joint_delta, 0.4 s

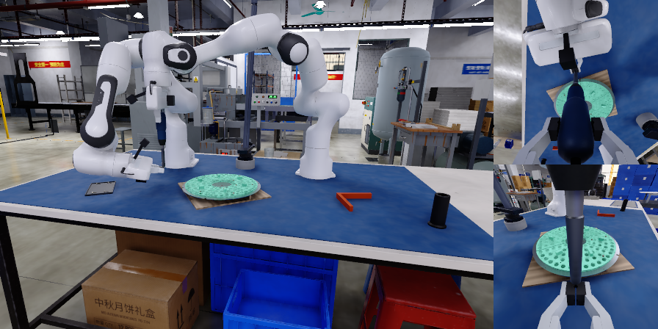R joints -11 38 8 118 54 90 23, 493 -209 103, -46 87 -17, 88 47 0, 2. L joints 26 35 36 82 -22 70 -9, 487 -201 290, 1 1 -100, -96 -28 -1, 36. Camera 1406 326 380, -95 -21 -24, -22 97 1

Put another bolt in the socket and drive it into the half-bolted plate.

R500499500500499502501499 L509498489499506499558491
